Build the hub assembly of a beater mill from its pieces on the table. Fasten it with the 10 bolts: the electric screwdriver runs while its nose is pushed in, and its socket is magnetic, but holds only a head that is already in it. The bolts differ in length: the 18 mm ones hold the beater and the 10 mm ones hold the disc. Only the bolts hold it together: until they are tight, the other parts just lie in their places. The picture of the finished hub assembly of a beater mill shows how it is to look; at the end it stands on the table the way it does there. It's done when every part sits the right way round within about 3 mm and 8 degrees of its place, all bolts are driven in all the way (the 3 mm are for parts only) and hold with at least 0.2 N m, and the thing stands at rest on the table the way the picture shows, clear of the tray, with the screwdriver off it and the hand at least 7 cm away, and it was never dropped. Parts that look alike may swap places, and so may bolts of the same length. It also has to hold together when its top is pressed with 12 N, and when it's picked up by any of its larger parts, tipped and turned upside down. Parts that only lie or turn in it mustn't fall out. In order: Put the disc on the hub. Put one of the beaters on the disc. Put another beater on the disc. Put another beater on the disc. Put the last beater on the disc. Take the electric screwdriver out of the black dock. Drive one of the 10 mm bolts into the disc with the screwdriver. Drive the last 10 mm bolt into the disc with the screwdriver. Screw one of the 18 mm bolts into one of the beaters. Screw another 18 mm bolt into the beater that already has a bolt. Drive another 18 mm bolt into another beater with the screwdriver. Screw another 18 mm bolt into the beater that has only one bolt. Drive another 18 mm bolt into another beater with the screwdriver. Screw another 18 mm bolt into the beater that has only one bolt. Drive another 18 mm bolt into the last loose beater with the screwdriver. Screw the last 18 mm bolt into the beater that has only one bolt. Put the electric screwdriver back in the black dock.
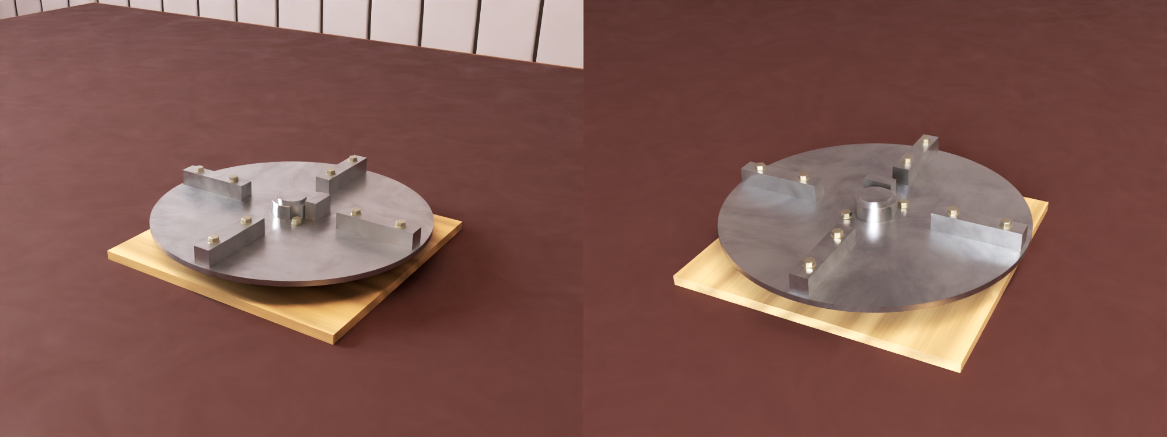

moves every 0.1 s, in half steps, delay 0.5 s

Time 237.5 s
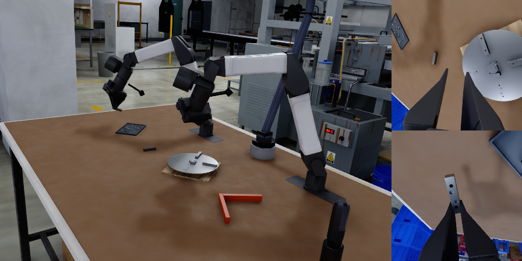C519 R409616658450586488565528429010 L505588555470573561544568441022

R511448372478474533500 L467458512536486474504
R519448374476472532500 L476490515522492480500
R525444373477472531500 L485510515511496488500
R534440373475470530500 L493512512
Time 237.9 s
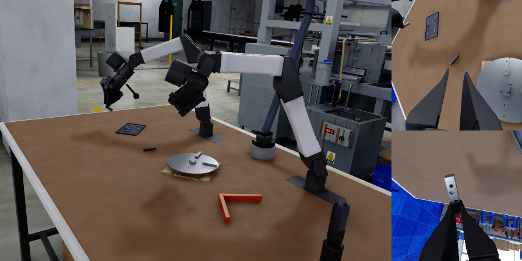C519 R405609638437573473568534435010 L497570553468555577569569480022

R543438373475470530500
R554436377473468529500
R562436384474468527500 L502502508504502497503
R570436390475466525500
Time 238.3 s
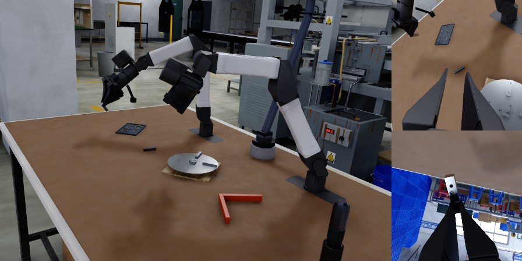C519 R407602617432557454571538441010 L493566554468546583578562495026

R580436397473466524500 L502500508503502499496
R588440402473464524500
R595444410474464523500
R602446416474462523500
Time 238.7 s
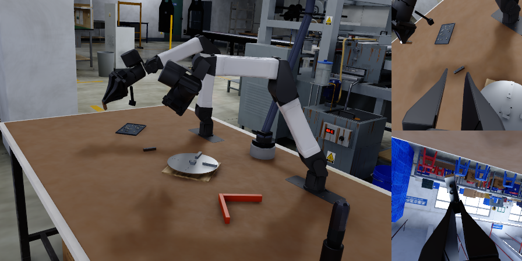C519 R415593596434539436575541449010 L492567555468546583579561496028

R604446424473462522500
R609448431474462520500
R614450439474460520500
R623452448474460520500
